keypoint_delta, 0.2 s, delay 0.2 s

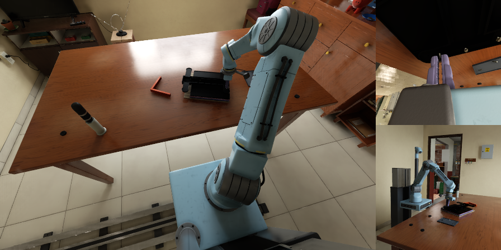R 223 553 621, 13 99 -4, 25 0 97, 6. Base. Camera 624, 0 84 54, 100 0 0

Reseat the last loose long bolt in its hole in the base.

R499500499500500505498500494 B500500500
